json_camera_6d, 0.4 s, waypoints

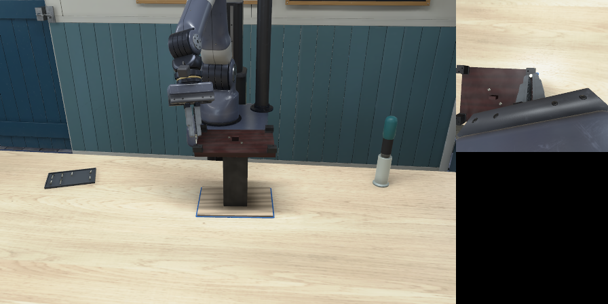R -83 -51 1068, 12 99 -4, -96 10 -25, 6. Base. Camera 649, -1 -90 -43
{"arm": {"position": [-0.083, -0.051, 1.068], "rotation": [0.246, -0.068, -0.967, -0.962, 0.103, -0.252], "gripper": 0.006}, "base": [0.000, 0.000, 0.000]}

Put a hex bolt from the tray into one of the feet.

{"arm": {"position": [-0.081, -0.046, 1.068], "rotation": [0.246, -0.068, -0.967, -0.962, 0.103, -0.252], "gripper": 0.000}, "base": [0.000, 0.000, 0.000]}
